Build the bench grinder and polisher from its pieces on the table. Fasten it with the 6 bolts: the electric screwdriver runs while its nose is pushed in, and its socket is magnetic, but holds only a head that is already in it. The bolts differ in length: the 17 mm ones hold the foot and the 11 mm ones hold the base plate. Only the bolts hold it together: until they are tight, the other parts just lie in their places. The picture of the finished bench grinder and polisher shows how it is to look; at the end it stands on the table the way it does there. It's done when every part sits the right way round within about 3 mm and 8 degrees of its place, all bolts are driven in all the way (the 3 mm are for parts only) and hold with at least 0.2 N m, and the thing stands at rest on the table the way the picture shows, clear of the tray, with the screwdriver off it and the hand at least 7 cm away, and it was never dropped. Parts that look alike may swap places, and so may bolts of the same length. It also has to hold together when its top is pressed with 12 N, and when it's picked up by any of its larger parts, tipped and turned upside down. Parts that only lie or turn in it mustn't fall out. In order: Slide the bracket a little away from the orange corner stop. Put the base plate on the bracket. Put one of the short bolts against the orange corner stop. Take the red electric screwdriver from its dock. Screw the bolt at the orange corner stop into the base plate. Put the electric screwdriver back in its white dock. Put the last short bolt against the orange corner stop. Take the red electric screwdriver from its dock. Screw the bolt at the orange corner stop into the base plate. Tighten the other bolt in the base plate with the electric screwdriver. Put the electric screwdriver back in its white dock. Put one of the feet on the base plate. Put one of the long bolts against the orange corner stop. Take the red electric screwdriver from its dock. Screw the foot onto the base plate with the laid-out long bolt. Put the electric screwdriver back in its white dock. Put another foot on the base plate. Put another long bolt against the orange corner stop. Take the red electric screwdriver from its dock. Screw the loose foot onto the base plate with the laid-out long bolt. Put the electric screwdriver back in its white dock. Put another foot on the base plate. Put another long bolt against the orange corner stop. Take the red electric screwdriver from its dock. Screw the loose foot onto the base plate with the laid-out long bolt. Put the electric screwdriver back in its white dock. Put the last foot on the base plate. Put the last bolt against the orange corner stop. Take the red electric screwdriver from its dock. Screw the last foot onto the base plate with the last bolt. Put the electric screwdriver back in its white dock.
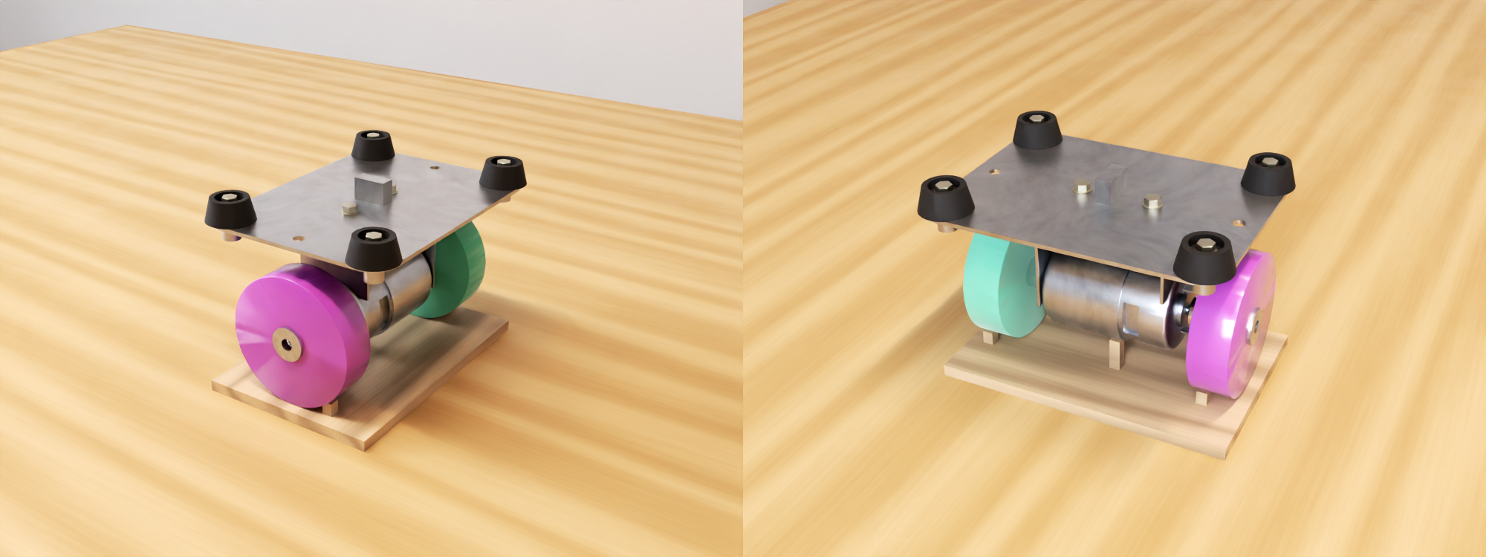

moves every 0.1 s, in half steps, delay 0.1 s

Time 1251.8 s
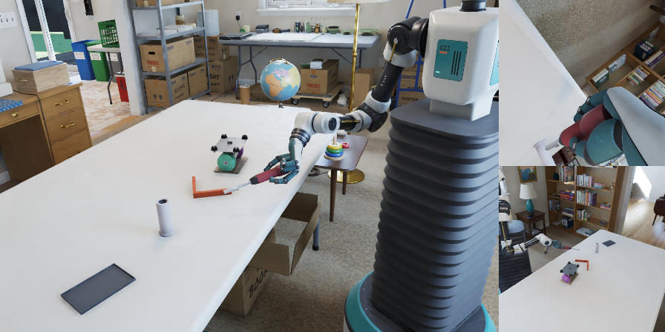C525 R513645546410527467543558431022t515530624i524566625m506569625r490543556l478542550e611625620

B458477500
B461479500
B465480500
B468482500
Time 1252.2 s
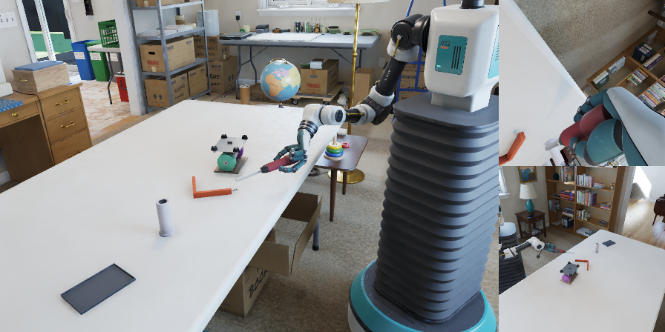C525 R521645564409527467542558431022t515530624i524566625m506569625r490543556l478542550e619625638

B473485500
B477488500
B482490500
B486492500
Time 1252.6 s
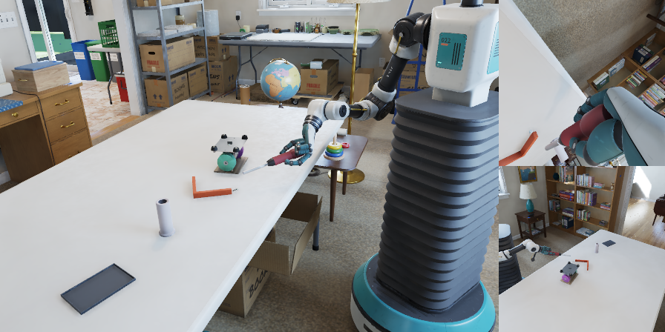C525 R526645575409527467543558431022t515530624i524566625m506569625r490543556l478542550e624625649

B491495500
hold
hold
hold
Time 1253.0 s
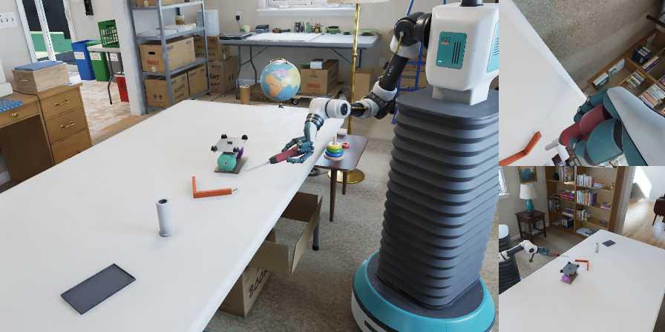C525 R527645577410527467543558431022t515530624i524566625m506569625r490543556l478542550e625625651

hold
hold
hold
hold
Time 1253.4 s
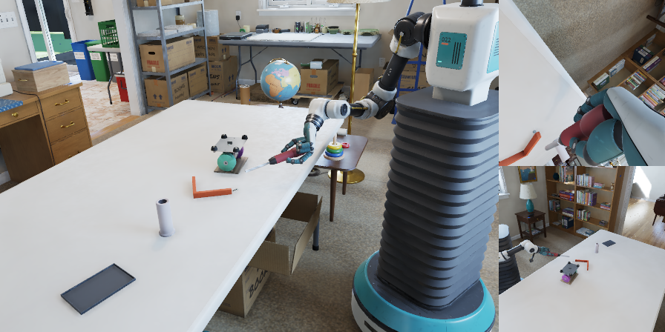C525 R526645577410527467543558431022t515530624i524566625m506569625r490543556l478542550e625625651

hold
Rt501518494
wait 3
R502498500
R500508500
R496520499502500500500
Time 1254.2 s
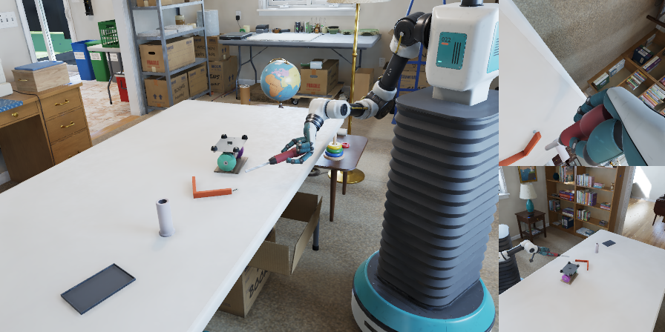C525 R526646577409527467543558431022t515530624i524566625m506569625r490543556l478542550e625625651

R494530499
R496534499
R498534502
R500530500
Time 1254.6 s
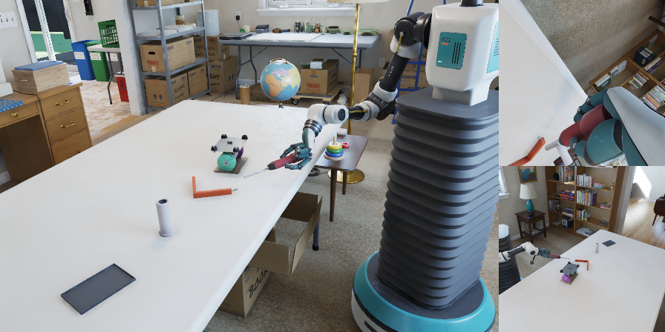C525 R525653577410527467543559431022t515530624i524566625m506569625r490543556l478542550e626626649

R502520500
R502510500502500500500
R502502500
hold
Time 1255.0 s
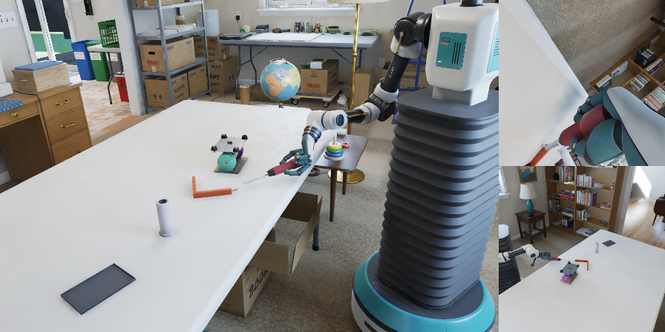C525 R525657577409527467542559432022t515530624i524566625m506569625r490543556l478542550e626626648

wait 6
Ri498491498
hold
hold
hold
hold
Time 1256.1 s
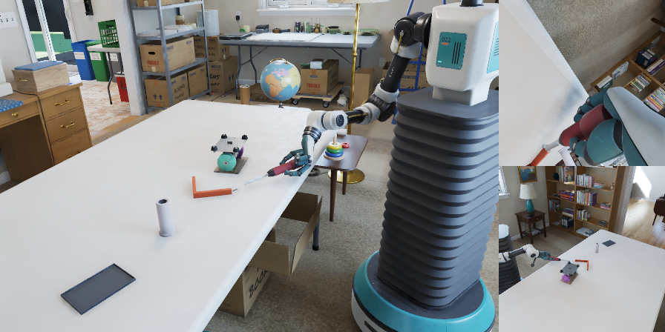C525 R525657577409527467542559432022t515530624i524566625m506569625r490543556l478542550e626626648

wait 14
R500498498
R498502498
R496508497t500518494
R495510497498500502500
R495510497
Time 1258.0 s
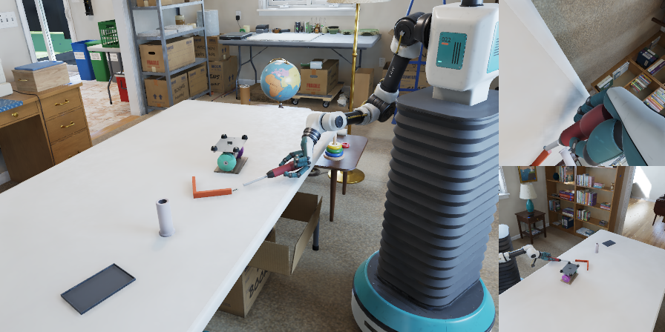C525 R524660577409527467542559431022t515530624i524566625m506569625r490543556l478542550e626627647

R496506497
R496504497
R498502498
hold
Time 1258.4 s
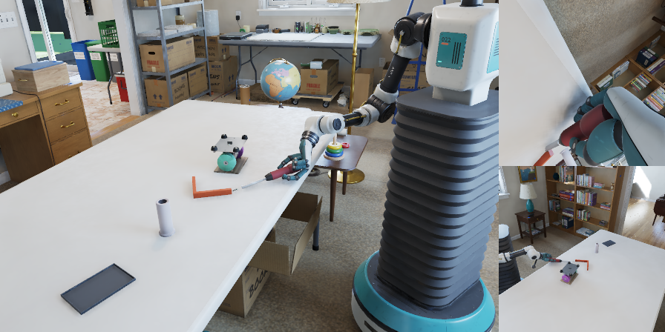C525 R523661577409526467542559431022t515530624i524566625m506569625r490543556l478542550e625627646

hold
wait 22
R500494498
R496492497502500498500
R493492494
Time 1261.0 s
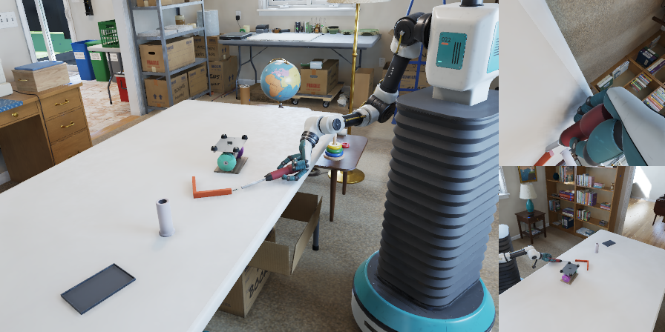C525 R522661576409527467542559431022t515530624i524566625m506569625r490543556l478542550e625627645

R491492494
R491494496
R491496496
R493496496
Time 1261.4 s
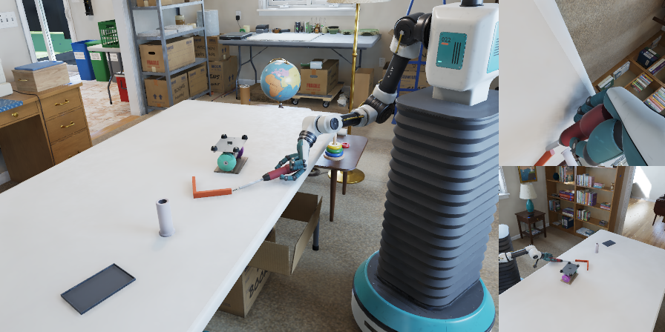C525 R520661576410528467543559432022t515530624i524566625m506569625r490543556l478542550e623627644

R493496496
R491496496500498500500
R489496496t501518494
R491494496
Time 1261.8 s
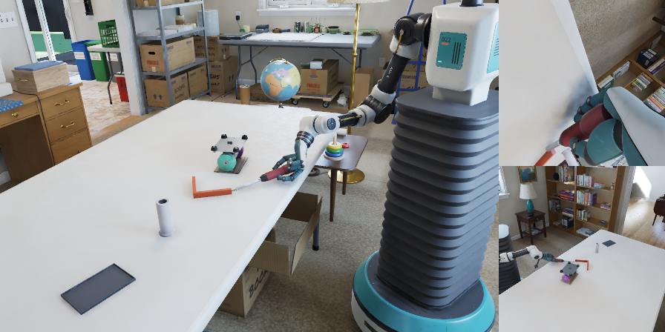C525 R518661575410528467543559432022t515530624i524566625m506569625r490543556l478542550e620627643

R491494496
R490496498
R490496498
R490494498
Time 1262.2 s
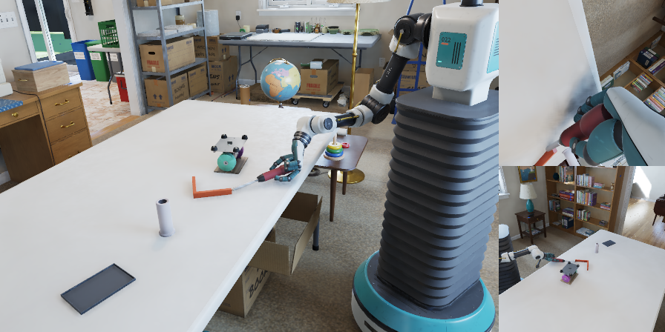C525 R515661575410528467543559432022t515530624i524566625m506569625r490543556l478542550e618626642

R491494496500498500500
R491496496
R491496496
R490496498
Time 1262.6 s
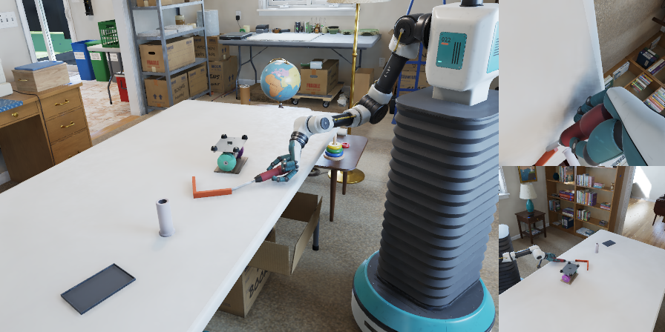C525 R513661574410528466544559432022t515530624i524566625m506569625r490543556l478542550e616626641

R490494498
R491494496
R491494496
R491496496500498500500
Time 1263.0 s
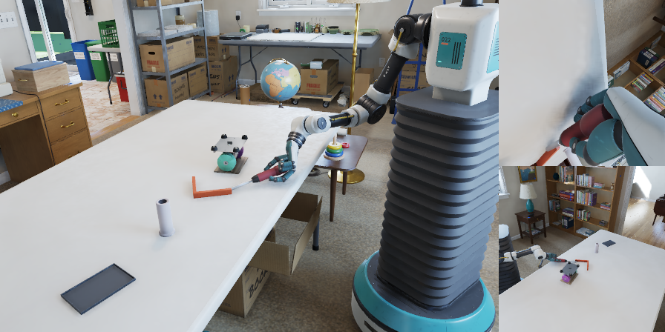C525 R510661573410528466544559432022t515530624i524566625m506569625r490543556l478542550e614625639

R490496498
R491494496
R491494496i499490497
R493496496
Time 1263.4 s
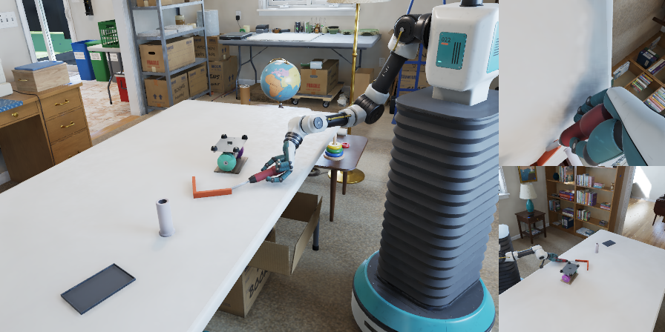C525 R508661573411528465545559433022t515530624i524566625m506569625r490543556l478542550e611625638

R493496496
R493494496
R491494496500498500500
R491496496i498491497
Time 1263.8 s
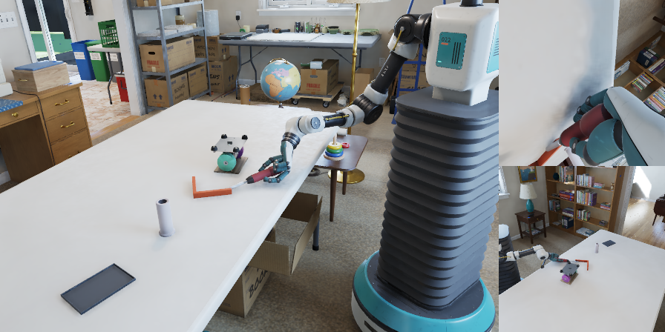C525 R505661572411528465545559433022t515530624i524565625m506569625r490543556l478542550e609624637

R490494498
R492494498
R492496500
R492496500500498500500
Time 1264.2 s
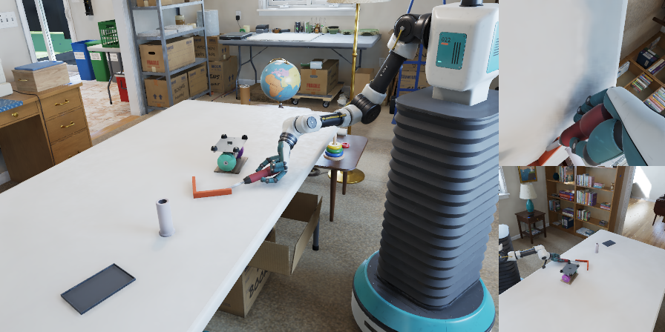C525 R503661572411528464545559433022t515530624i524565625m506569625r490543556l478542550e607624636

R490494500
R490494498
R490494498
R492494500
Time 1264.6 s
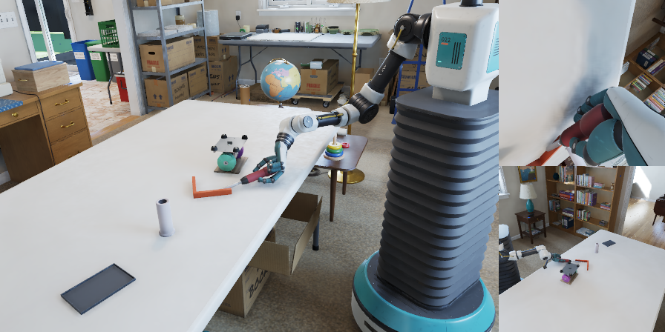C525 R500661572411528464546559434022t515530624i524565625m506569625r490543556l478542550e605623634

R492494500500498500500
R492494500
R490494500
R490496500
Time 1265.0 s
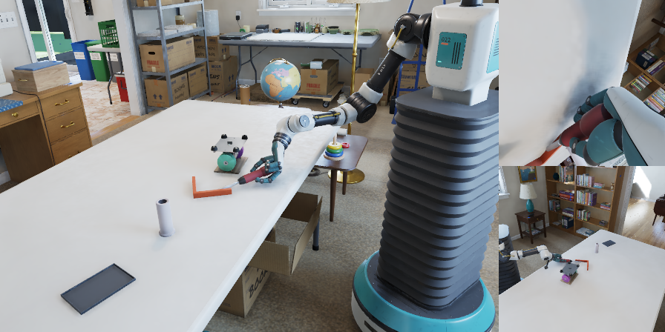C525 R498661572412528463547559434022t515530624i524565625m506569625r490543556l478542550e603622634

R490494500
R490494500500498500500
R492494498
R492496498
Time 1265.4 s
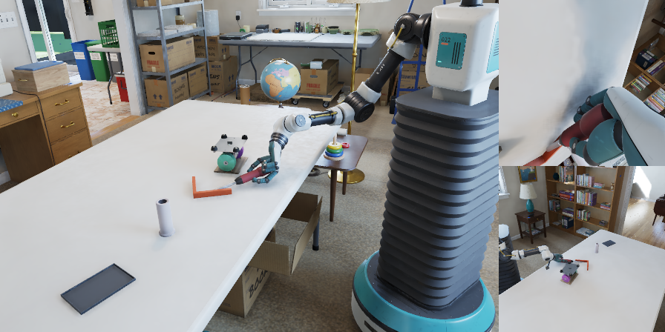C525 R495661572412528462547559434022t515530624i524565625m506569625r490543556l478542550e600620633

R492496498
R490494498
R490494498t502518494
R490494498
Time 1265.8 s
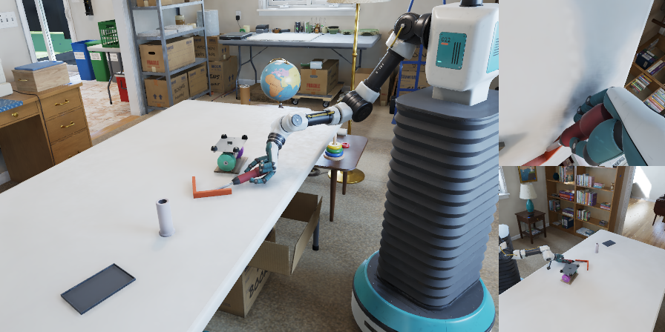C525 R493661571412528462547559434022t515530624i524565625m506569625r490543556l478542550e598619631

R493494496
R493496496
R493494496
R490494498t500518494
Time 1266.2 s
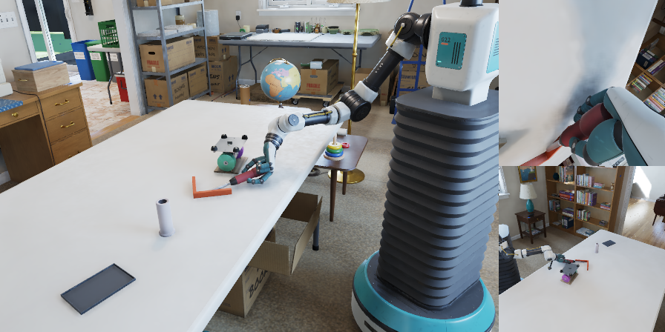C525 R490661571412528462547559434022t516530624i524566625m506569625r490543556l478542550e596618629

R492496498
R492494498
R494494499
R496494499
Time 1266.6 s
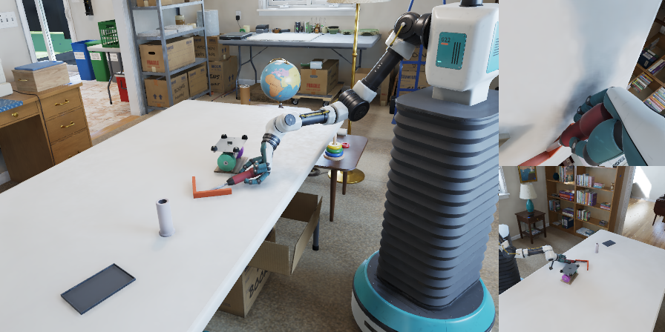C525 R488661571412528462547559434022t515530624i524566625m506569625r490543556l478542550e594617628

R498496500
R496494497
R504494499
R504494499
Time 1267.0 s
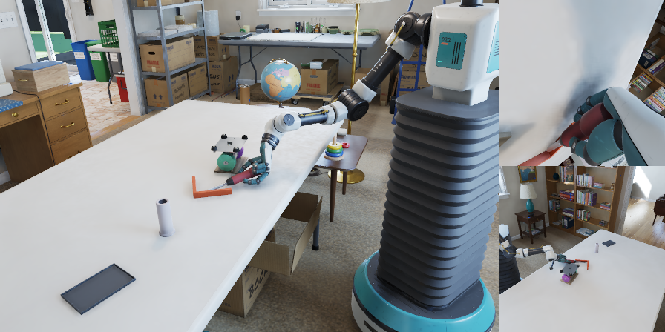C525 R488661571412528462547559434022t515530624i524566625m506569625r490543556l478542550e594617628

hold
hold
hold
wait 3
R504494499500498502500
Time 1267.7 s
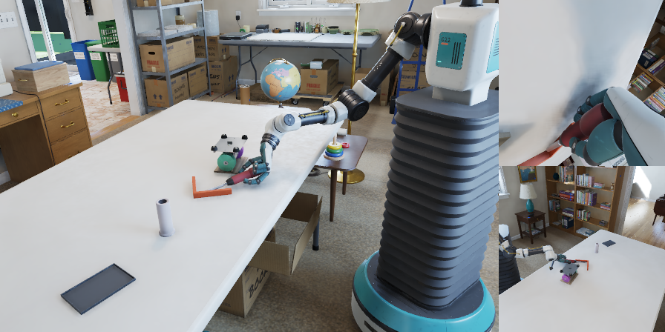C525 R488661571412528462547559434022t515530624i524566625m506569625r490543556l478542550e594617628

R507494497
R504494501500496500500
R502494502500494500500
hold
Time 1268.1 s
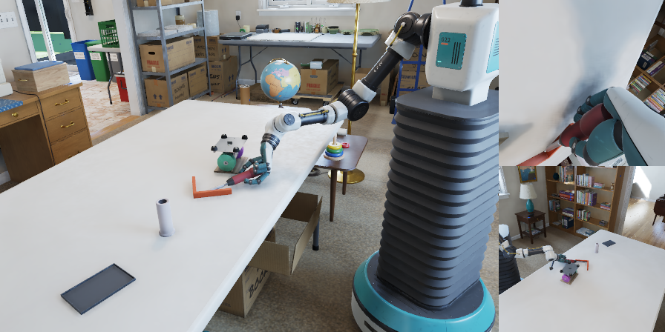C525 R488661571413528459549559436022t515530624i524566625m506569625r490543556l478542550e593617628

R500494500
R498494500
R498494498
R501496496
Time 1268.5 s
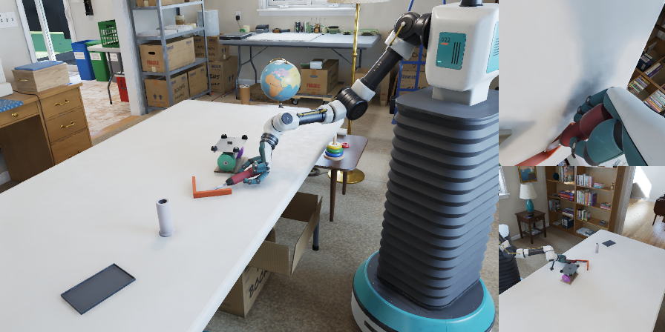C525 R487661571413528459549559436022t515530624i524566625m506569625r490543556l478542550e592616628

R504496493
R506496493
R506496493
R503496495
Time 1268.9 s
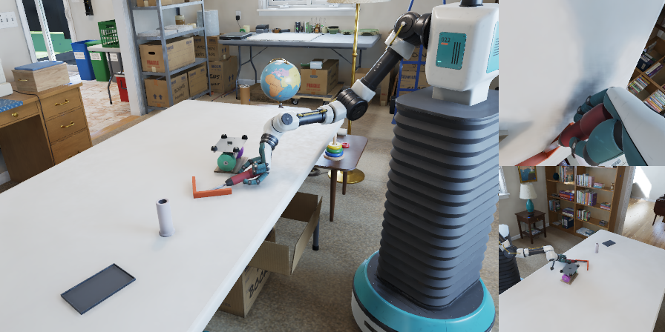C525 R488661569413528459549559436022t515530624i524566625m506569625r490543556l478542550e593617627

R501496496500498500500
hold
R498494498
R496494497
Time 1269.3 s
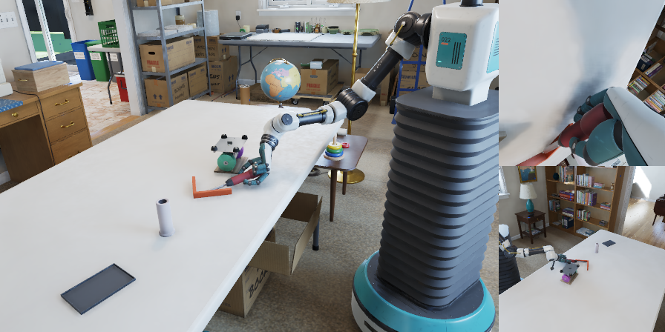C525 R488661569413528459549559436022t515530624i524566625m506569625r490543556l478542550e592616626

R496494497
R496494497
R495494497
hold
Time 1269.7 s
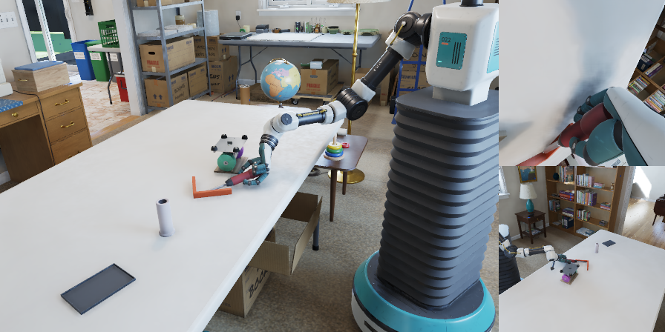C525 R487661569413528459549559436022t515530624i524566625m506569625r490543556l478542550e592616626

R495494497
R495494497
R493494496
R493494496
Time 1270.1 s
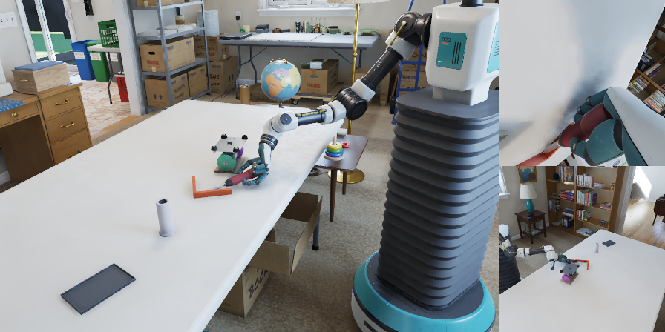C525 R487662569413528458550559436022t514530624i524565625m506569625r490543556l478542550e591616626

R493494496
R491494496t502517495
hold
R491494494
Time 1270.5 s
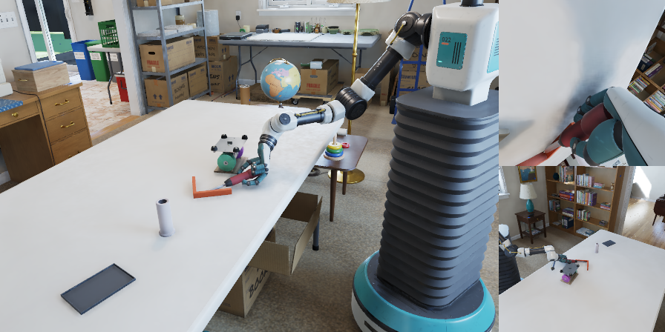C525 R486661569414528458550559436022t514530624i524565625m506569625r490543556l478542550e591615625

R500496498
hold
hold
hold
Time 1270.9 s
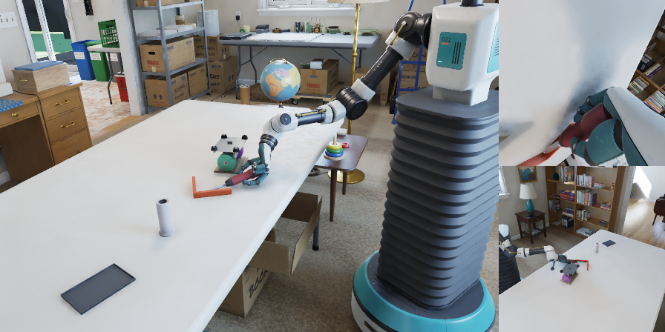C525 R487662569413528458550559436022t514530624i524565625m506569625r490543556l478542550e591616626

R497494495
hold
Rt503517495
R497492495
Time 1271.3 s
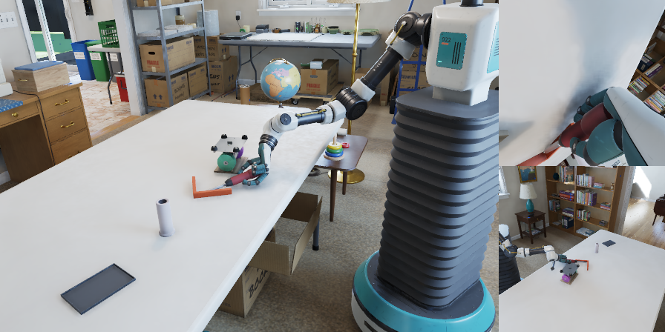C525 R487662569413528458550559436022t515530624i524565625m506569625r490543556l478542550e591616626

R501490496
R507488497
R507482504
R510474510t501518494
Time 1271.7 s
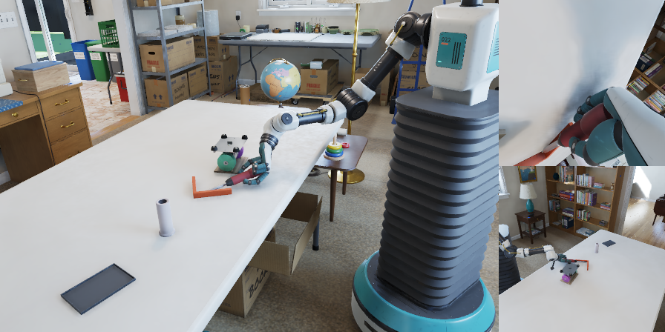C525 R488660569413528458550559436022t516530624i524566625m506569625r490543556l478542550e592616627

R513464515
R513458515
R508468510
Rt500517494
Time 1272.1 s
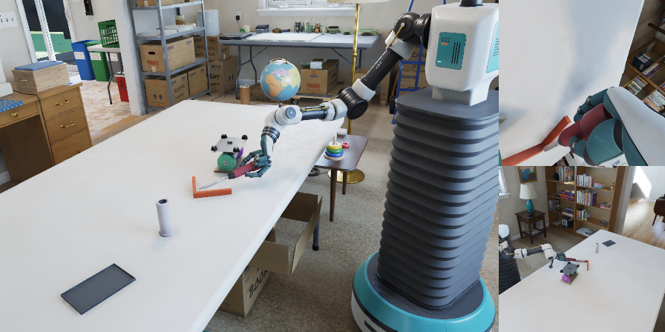C525 R490654572413528458550559436022t516530624i524566625m506569625r490543556l478542550e594617633

hold
hold
hold
Rt499517495
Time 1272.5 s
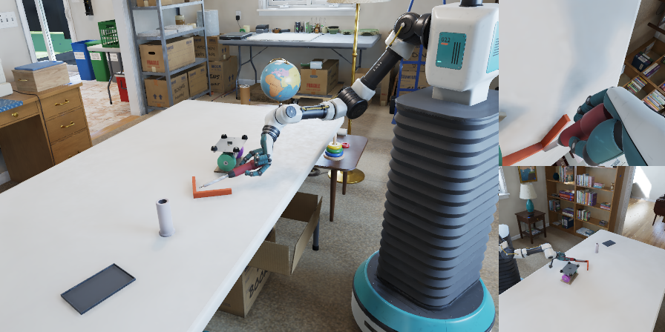C525 R489654572414528458550559436022t516530624i524566625m506569625r490543556l478542550e594617633

hold
hold
hold
hold
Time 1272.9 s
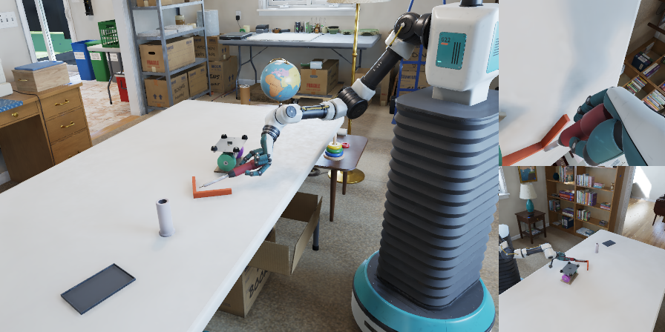C525 R489654572414528458550559436022t515530624i524566625m506569625r490543556l478542550e594617633

hold
Rm500488495
hold
hold
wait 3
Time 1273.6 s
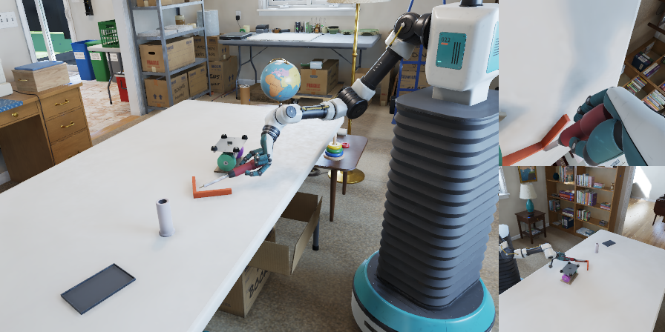C525 R489654572414528458550559436022t515530624i524566625m507569625r490543556l478542550e594617633

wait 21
Rt501517494
hold
hold
hold
Rt500517495
